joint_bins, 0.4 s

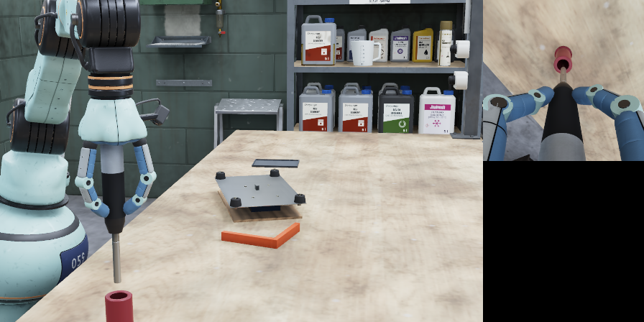R joints 58 42 45 9 87 2, 339 -531 987, -1 -1 -100, 50 -87 0, 24, tips 0 -20 146, 16 9 146, -18 11 146. Torso joints 155. Base. Camera 680 -1401 1244, -18 96 -21, 98 18 -1

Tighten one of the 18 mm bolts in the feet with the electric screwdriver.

122 104 171 128 108 131 16 128 128 128 128 128 128 128 128 128 128 128 128 128
